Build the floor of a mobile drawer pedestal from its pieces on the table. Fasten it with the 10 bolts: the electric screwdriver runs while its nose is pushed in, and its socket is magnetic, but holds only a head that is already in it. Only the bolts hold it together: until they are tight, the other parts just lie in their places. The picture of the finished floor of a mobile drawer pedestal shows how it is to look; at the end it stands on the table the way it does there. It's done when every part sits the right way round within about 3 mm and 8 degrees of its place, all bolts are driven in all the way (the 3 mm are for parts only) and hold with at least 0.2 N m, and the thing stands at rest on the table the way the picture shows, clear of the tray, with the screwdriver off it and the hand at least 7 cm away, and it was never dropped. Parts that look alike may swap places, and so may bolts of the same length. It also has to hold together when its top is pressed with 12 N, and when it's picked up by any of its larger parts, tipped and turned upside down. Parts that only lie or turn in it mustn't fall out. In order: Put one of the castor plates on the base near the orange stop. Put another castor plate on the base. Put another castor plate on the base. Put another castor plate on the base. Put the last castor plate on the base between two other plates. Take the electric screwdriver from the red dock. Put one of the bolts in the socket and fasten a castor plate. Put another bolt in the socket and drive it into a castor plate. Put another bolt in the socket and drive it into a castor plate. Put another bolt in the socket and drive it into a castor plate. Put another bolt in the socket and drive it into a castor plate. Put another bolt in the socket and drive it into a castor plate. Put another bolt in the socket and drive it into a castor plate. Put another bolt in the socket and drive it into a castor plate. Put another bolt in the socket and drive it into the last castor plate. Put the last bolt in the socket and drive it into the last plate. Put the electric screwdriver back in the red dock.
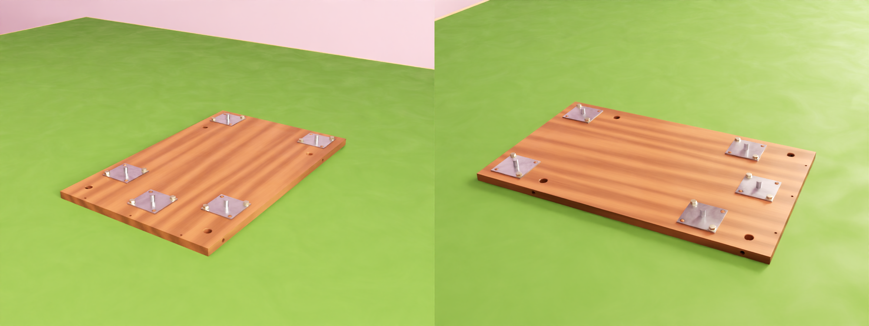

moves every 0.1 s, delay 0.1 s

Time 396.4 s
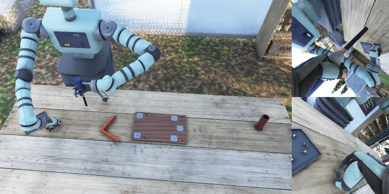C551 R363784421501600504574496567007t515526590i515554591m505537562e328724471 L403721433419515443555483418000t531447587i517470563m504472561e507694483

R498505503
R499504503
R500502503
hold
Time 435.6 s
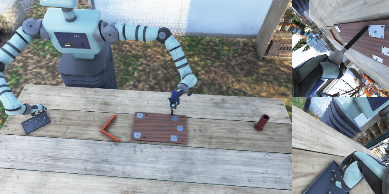C551 R337781443501600504575496566005t515527590i515552592m506537562e286718484 L536749429503515401599483501000t531445586i517471562m505472560e523689516

hold
L499499501
hold
hold
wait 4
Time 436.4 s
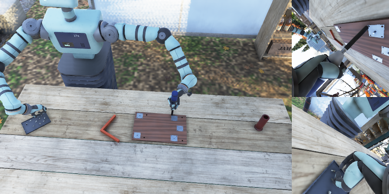C551 R337781443501600504575496566005t515527590i515552592m506537562e286718484 L537749429503516401599483501000t531445586i516471562m505472560e523690516

Li500493480
hold
L499498501
L500497501
L500497500t497491494
L499497499m499491486
L498497498i501493480
L499497498
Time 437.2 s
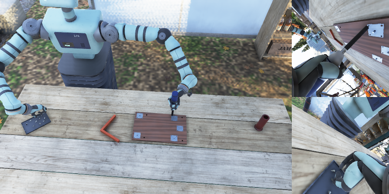C551 R337781443501600504575496566005t515527590i515552592m506537562e286718484 L537749428503516401599483501000t530445586i516471562m504472560e523690516

Lm500491486
L499498502
hold
L499499502
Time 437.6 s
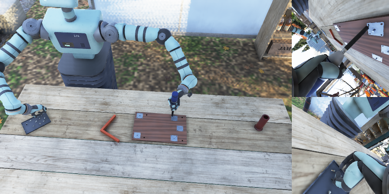C551 R337781443501600504575496566005t515527590i515552592m506537562e286718484 L537749428503516401599483501000t530445586i516471562m504472560e523690515

L499499502
Lm501491486
Li502493480
hold
hold
Lt498491494
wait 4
L499498502
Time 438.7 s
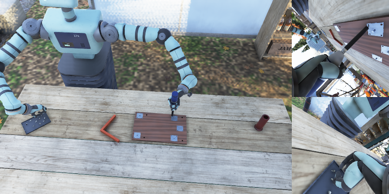C551 R337781443501600504575496566005t515527590i515552592m506537562e286718484 L537749428503516401599483501000t530445586i517471562m505472560e523691515

L499496502
L500494502t498491494
L499492501
L498492501
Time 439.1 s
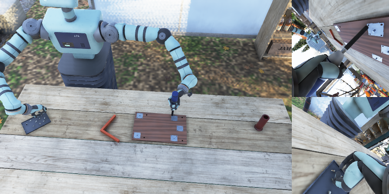C551 R337781443501600504575496566005t515527590i515552592m506537562e286718484 L537749428503516401599483501000t531445586i517471562m505472560e523690516

hold
hold
Li501493480
hold
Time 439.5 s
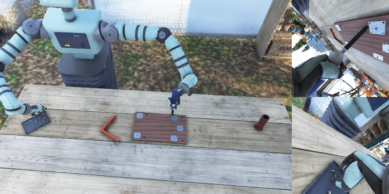C551 R337781443501600504575496566005t515527590i515552592m506537562e286718484 L537748428503515401599483501000t531445586i517471562m505472560e523689516

Lm499491486
hold
hold
hold
Lm500491486
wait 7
Lm501491486
hold
hold
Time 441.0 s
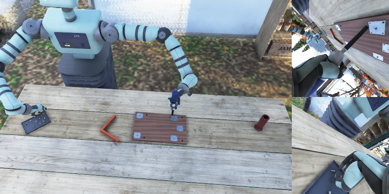C551 R337781443501600504575496566005t515527590i515552592m506537562e286718484 L537748428503515401599483501000t531445586i517471562m505472560e523689516

hold
hold
Li500493480
Lm500491486
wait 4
Li501493480
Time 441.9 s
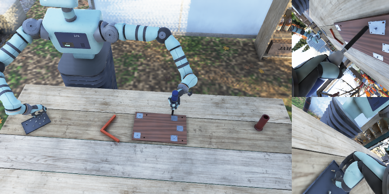C551 R337781443501600504575496566005t515527590i515552592m506537562e286718484 L537748428503515401599483501000t531445586i516471562m505472560e523689516

hold
hold
hold
Lm499491486
hold
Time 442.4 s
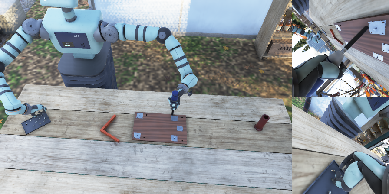C551 R337781443501600504575496566005t515527590i515552592m506537562e286718484 L537748428503515401599483501000t531445586i516471562m505472560e523689516

hold
hold
Lm500491486
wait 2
Li502493480
hold
L499498502m501491486
L499500502
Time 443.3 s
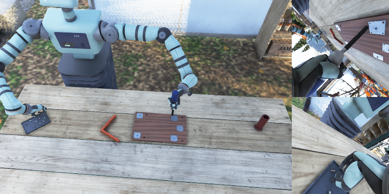C551 R337781443501600504575496566005t515527590i515552592m506537562e286718484 L537748428503515401599483501000t531445586i517471562m504472560e523689516

L498501502
L498500502
L499499502
L499499502i501493480
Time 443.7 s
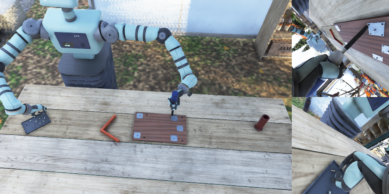C551 R337781443501600504575496566005t515527590i515552592m506537562e286718484 L537749428503515401599483501000t531445586i517471562m505472560e523690516

L498500501
hold
L499498501
Lm500491486
